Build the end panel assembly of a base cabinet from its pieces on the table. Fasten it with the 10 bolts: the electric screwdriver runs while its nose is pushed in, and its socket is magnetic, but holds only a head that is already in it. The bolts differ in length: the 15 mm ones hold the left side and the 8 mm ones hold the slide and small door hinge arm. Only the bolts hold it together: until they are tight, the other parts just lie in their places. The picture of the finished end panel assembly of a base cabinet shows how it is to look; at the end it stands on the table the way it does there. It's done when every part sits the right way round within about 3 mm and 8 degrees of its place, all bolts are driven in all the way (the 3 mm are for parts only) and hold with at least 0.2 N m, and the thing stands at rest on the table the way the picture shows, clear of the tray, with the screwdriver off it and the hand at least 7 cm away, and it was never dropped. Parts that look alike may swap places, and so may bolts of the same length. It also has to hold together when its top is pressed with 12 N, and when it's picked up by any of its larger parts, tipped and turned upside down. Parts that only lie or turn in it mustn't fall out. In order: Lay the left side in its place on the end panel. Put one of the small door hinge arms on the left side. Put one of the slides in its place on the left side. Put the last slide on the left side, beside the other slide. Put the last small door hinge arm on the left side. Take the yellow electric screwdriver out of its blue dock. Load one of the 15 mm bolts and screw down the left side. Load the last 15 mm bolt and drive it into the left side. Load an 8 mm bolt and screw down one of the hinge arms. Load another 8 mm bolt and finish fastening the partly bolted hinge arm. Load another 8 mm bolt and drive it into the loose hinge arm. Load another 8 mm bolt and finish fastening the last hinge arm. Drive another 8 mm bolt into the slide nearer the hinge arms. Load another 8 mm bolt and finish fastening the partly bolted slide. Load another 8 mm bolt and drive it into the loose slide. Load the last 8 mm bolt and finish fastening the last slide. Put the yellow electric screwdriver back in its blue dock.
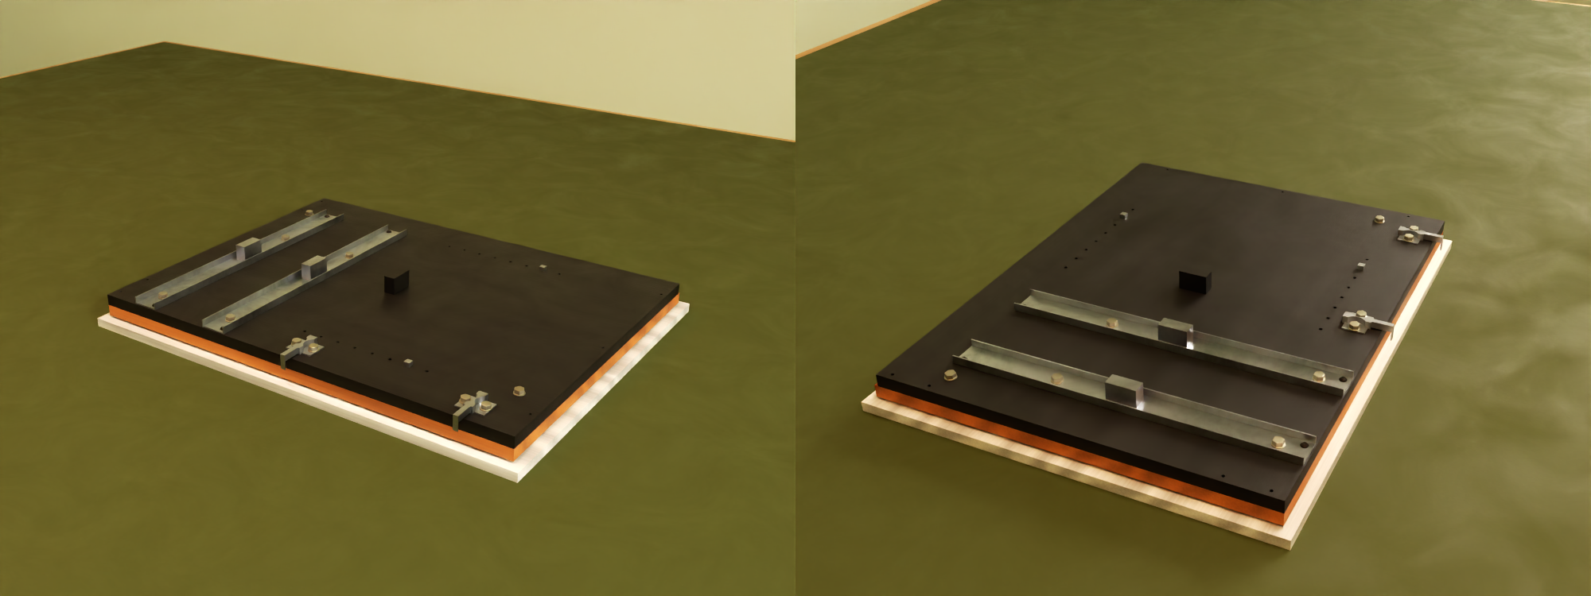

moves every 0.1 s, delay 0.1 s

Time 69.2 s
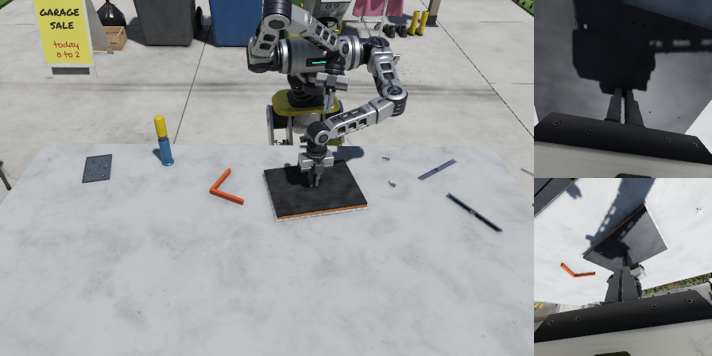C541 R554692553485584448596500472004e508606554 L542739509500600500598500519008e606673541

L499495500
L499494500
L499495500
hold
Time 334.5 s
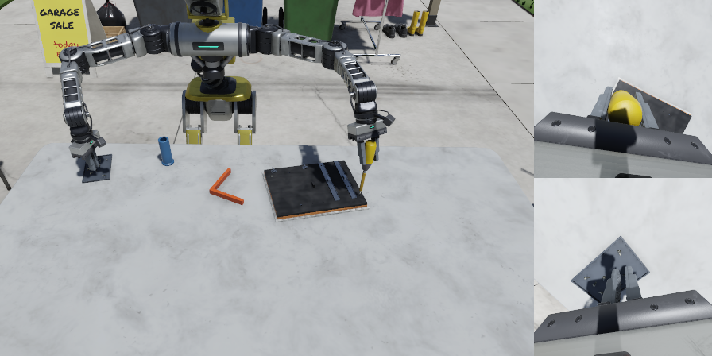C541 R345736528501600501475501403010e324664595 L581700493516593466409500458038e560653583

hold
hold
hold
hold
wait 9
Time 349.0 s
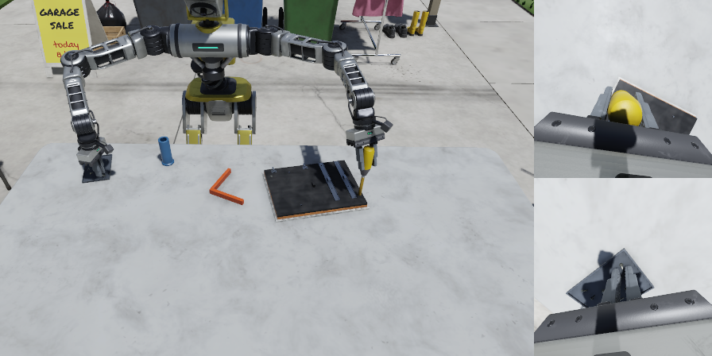C541 R349742527500600501479501402010e326667592 L581705494516592465409500458038e561653584

L501507501
hold
hold
R500500499500500500497
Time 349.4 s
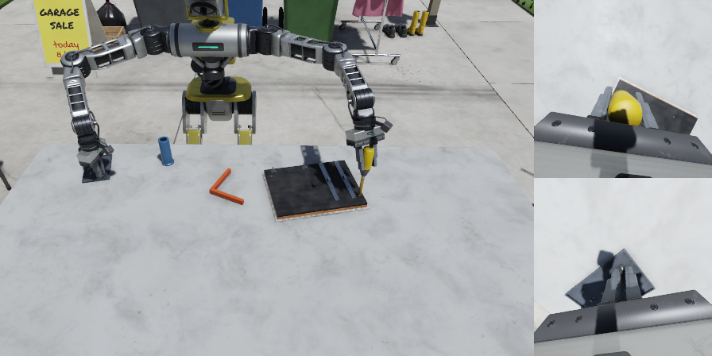C541 R349744527500600501479501402010e326667592 L581706494516592465409500458038e561654584

hold
hold
hold
R501500500
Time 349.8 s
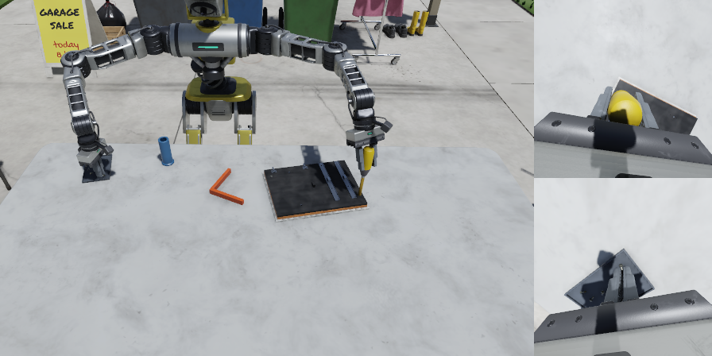C541 R349744527500600501479501402004e326667592 L581706494516592465409499457038e561654584

R501500501
R502500500
R502500499
R503500499
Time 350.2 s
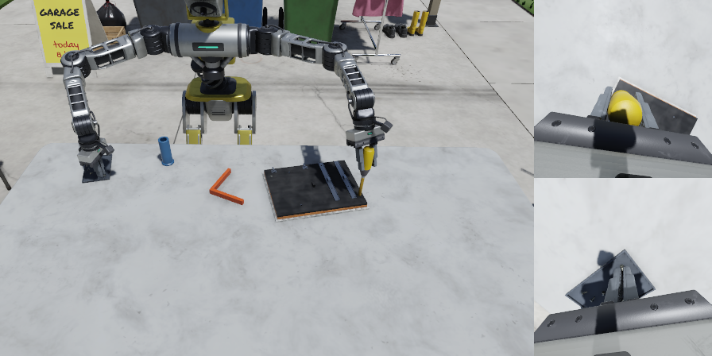C541 R350744527500600501479501402004e327667592 L581706494516592465409499457038e561654584

R503501500 L501506501
R503502500
hold
R501501499
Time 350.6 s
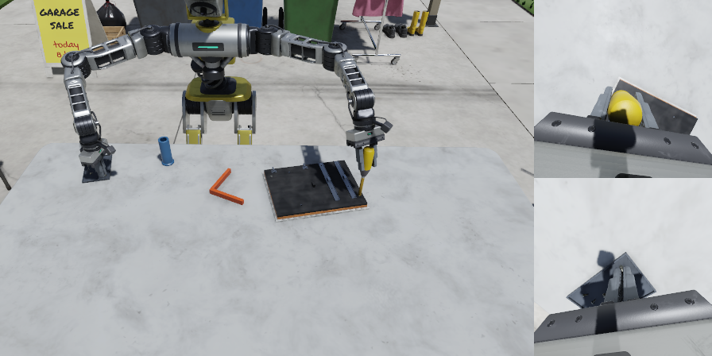C541 R351744527500600501479501402004e327667591 L581706494516592465409499458038e561655584

R501501500
R501501500500500500495 L500505500
L500506500
hold
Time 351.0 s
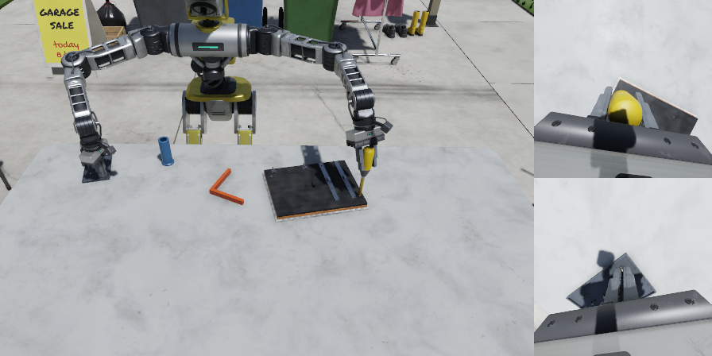C541 R351744527500600500479500402002e327667591 L581706494516592465409500457038e561655584

hold
hold
hold
hold
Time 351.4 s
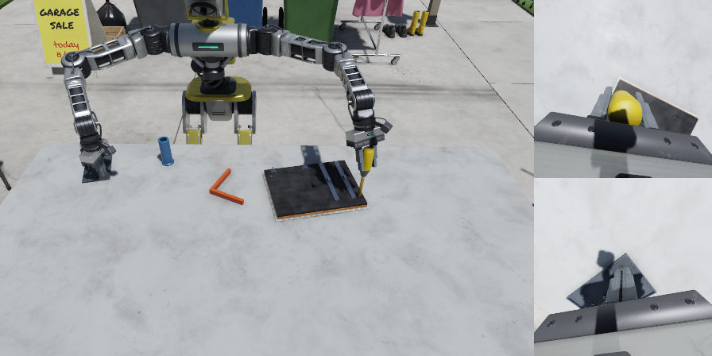C541 R351744527500600500479500402002e327667591 L581707494516592465409500458038e561655584

hold
hold
hold
hold
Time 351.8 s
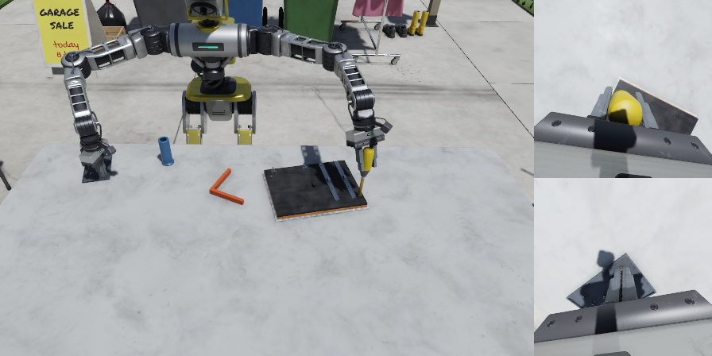C541 R351744527500600500479500402002e327667591 L581707494516592465409500457038e561655584

hold
hold
hold
L500505501
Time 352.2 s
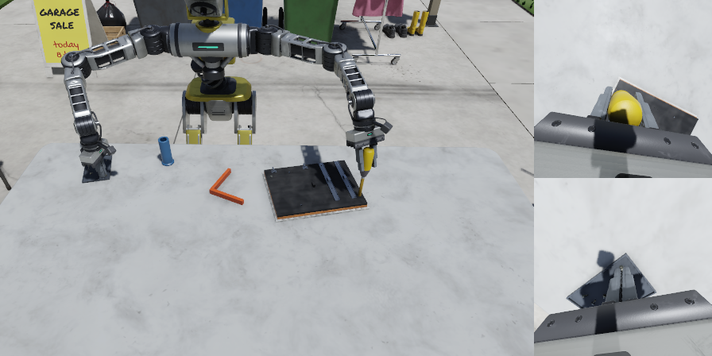C541 R351744527500600500479500402002e327667591 L581707494516592465409500457038e561655584

hold
hold
hold
hold
